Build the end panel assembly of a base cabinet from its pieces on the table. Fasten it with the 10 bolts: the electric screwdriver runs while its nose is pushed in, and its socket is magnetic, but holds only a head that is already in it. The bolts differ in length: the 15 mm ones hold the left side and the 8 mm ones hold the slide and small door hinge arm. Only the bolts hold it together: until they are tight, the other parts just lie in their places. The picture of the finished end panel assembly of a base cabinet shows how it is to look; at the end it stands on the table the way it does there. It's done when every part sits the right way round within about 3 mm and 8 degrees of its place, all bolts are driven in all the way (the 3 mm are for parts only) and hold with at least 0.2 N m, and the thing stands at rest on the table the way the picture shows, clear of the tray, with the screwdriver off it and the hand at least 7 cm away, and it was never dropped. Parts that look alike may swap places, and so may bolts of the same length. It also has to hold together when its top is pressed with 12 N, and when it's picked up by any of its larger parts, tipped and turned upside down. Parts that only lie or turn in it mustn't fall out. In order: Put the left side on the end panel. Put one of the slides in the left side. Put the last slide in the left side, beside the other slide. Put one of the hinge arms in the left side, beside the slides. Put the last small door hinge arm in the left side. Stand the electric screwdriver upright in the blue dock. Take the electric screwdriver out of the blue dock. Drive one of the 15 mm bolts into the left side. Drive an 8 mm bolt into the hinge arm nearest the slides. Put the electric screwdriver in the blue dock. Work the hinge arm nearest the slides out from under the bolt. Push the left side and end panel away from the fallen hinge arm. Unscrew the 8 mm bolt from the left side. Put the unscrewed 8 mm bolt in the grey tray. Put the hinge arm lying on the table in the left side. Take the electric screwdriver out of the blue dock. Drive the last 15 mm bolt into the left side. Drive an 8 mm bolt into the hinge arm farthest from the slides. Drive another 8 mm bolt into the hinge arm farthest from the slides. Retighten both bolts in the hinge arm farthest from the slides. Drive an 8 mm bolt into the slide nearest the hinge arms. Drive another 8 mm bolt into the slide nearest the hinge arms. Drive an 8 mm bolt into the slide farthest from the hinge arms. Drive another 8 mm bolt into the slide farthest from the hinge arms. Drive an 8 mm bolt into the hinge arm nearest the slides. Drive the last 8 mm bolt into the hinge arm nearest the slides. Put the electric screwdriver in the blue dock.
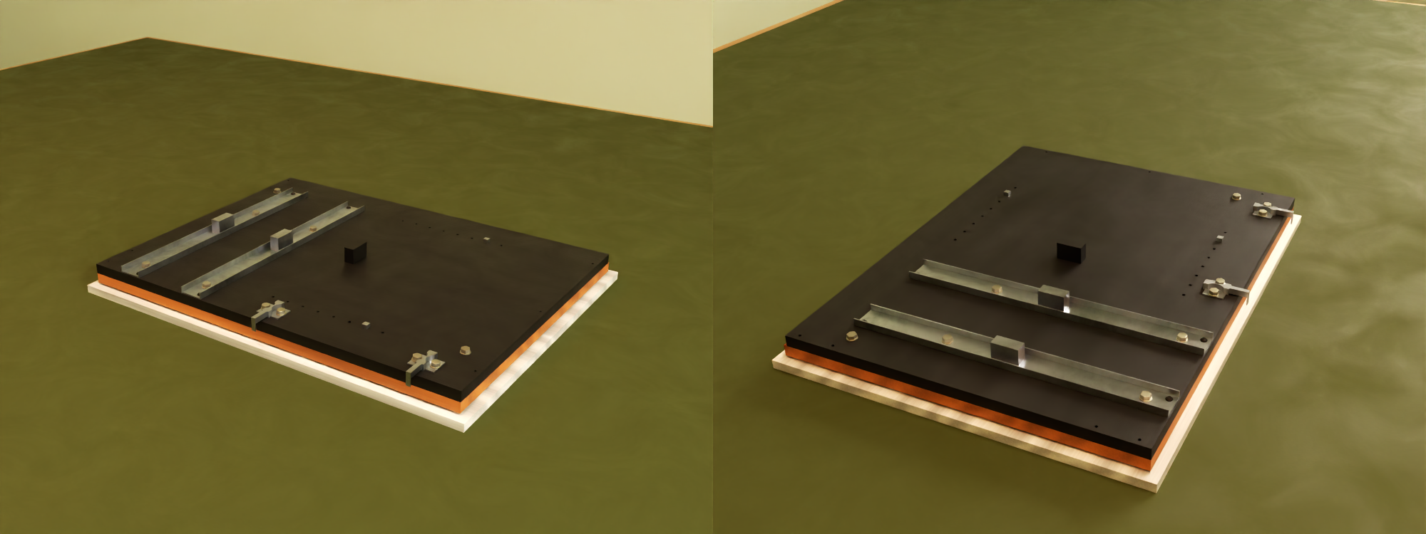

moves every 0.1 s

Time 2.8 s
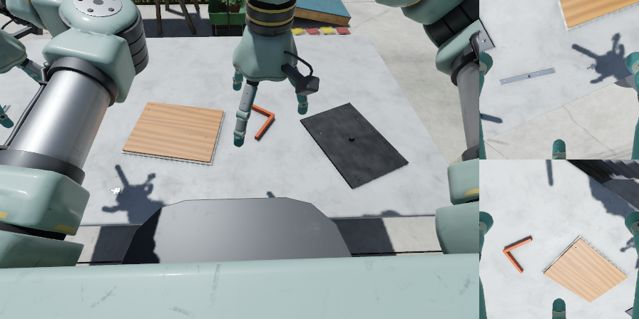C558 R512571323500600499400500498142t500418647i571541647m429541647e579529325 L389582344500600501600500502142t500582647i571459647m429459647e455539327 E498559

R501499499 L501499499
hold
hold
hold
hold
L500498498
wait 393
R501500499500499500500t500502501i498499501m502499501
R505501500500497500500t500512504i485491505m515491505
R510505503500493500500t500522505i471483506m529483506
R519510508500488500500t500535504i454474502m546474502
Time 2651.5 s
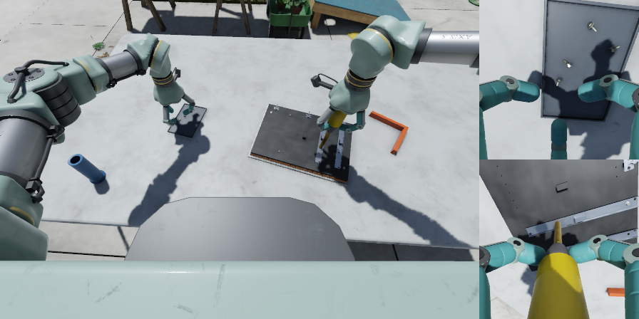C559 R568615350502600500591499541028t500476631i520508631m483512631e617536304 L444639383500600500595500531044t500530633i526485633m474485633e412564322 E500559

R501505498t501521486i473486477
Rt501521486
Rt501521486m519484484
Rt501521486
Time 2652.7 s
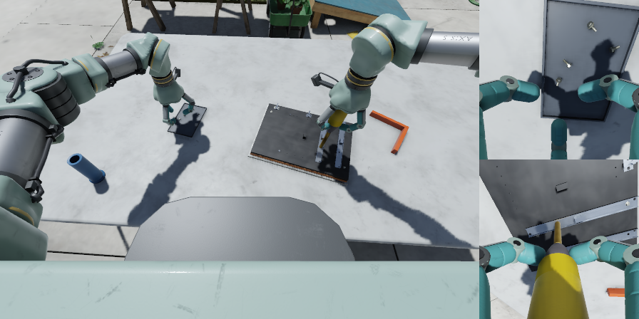C559 R569617349502600500591499542028t500476631i519509631m482511631e619541303 L445642380500600500595500532044t500530633i526485633m474485633e413567319 E500559

R501473498t501521486
R501467497t501521486
R500470498t501522485i473485475m520483482
R500480497t501521485
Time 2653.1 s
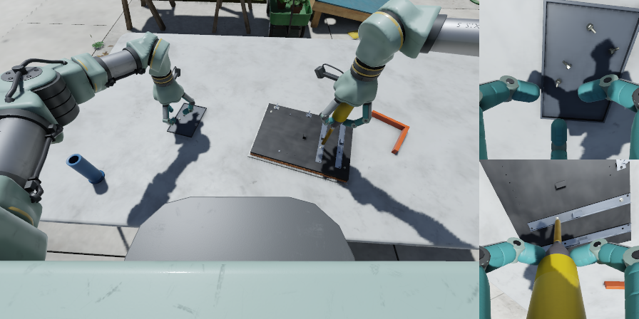C560 R568609345502600500591499542028t500476631i517511631m479509632e618537299 L444640377500600500594500533044t500530633i526485633m474485633e412565315 E500559

Rt501521486m522486482
Rt501521486m523487482
Rt501521486
Ri476482476
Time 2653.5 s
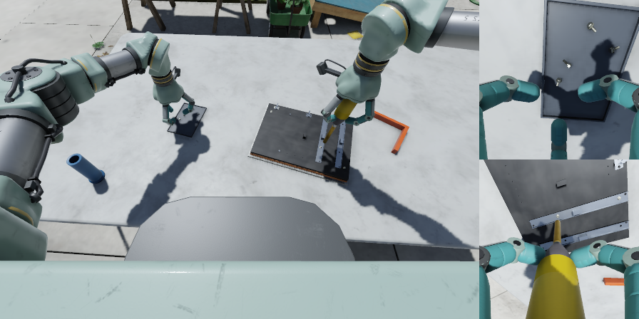C559 R569608348502600499591499542028t500476631i516511631m478508632e619537301 L445641380500600500595500532044t500530633i526485633m474485633e413566318 E500559

Rt501521485
R499497498t501521485
Rm524488482
Rt501521486
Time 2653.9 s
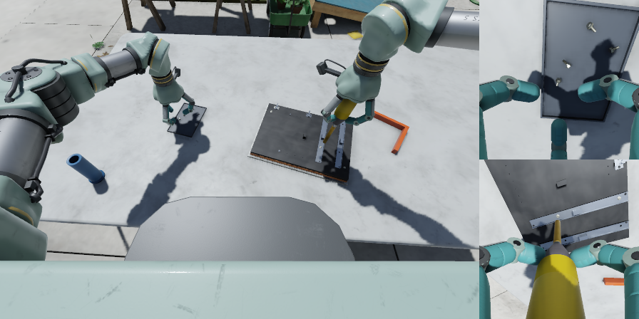C559 R569608348502600500591499542028t500476631i516511631m479508632e619536301 L445641380500600500595500532044t500530633i526485633m474485633e413566318 E500559

hold
Rt501521485i476481475
hold
Rt501521485m524488481
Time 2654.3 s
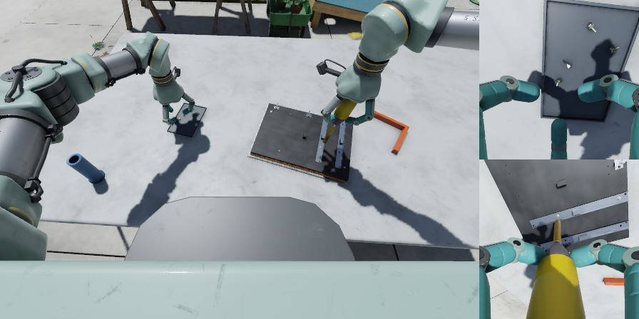C559 R569608348502600500591499542028t500476631i517511631m479508632e619536301 L445641380500600500595500532044t500530633i526485633m474485633e413566318 E500559

Rt501521486
hold
Ri476481476m524489482
hold
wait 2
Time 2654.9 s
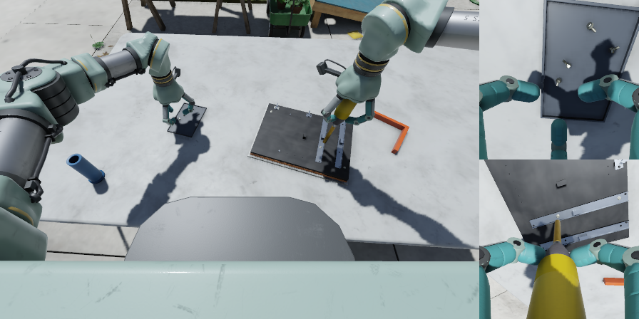C559 R569608348502600500591499542028t500476631i517510632m479509632e619536301 L445641380500600500595500532044t500530633i526485633m474485633e413566318 E500559

Rm524488481
hold
hold
Rm524488481
hold
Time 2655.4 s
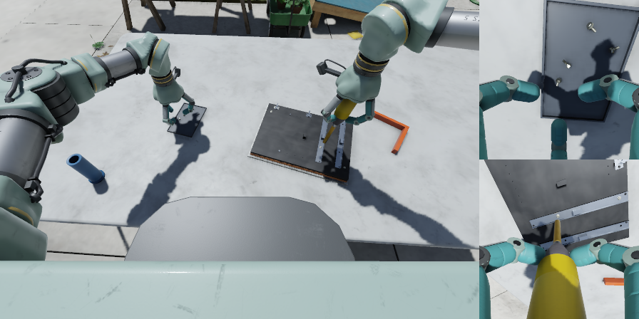C559 R569608348502600500591499542028t500476631i517510632m480509632e619536301 L445641380500600500595500532044t500530633i526485633m474485633e413566318 E500559

hold
hold
Ri476481476m524488481
hold
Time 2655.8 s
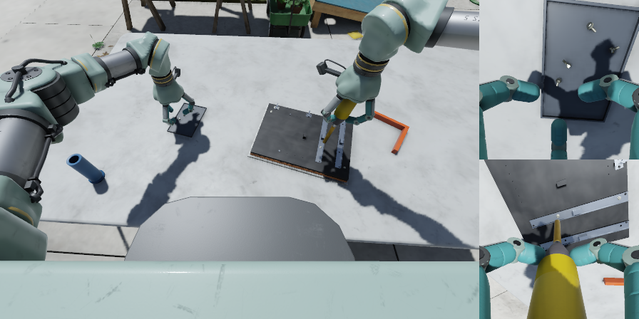C559 R569608348502600500591499542028t500476631i518510632m480510632e619536301 L445641380500600500595500532044t500530633i526485633m474485633e413566318 E500559

hold
hold
Ri476482477
hold
hold
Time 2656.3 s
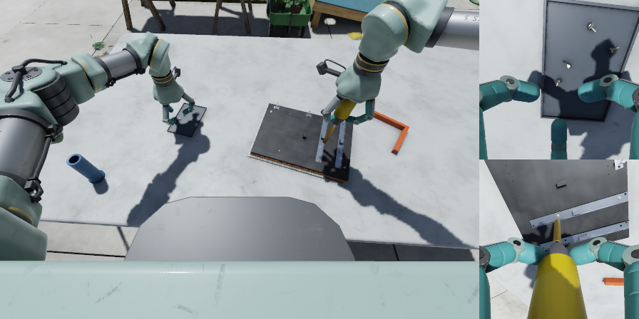C559 R569608348502600500591499542028t500476631i518509632m481511632e619536301 L445641380500600500595500532044t500530633i526485633m474485633e413566318 E500559

hold
hold
hold
hold
Ri475483477
Rm523486481
hold
Ri475483476
hold
hold
hold
hold
Rm523486480
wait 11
Ri475484476m523485480
hold
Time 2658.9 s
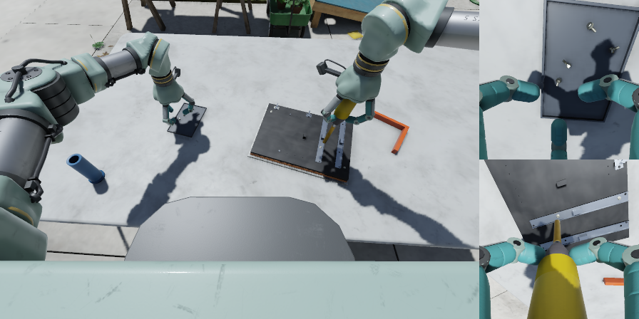C559 R569608348502600500591499542028t500476631i518509632m481510632e619536301 L445641380500600500595500532044t500530633i526485633m474485633e413566318 E500559

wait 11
Ri475484477
hold
hold
hold
hold
hold
hold
Rm524485479
hold
hold
hold
hold
hold
hold
hold
Lt500499500i496502500m503502500
L499500498t500498500m504503500
L499501498t500494500i493504500m508504500
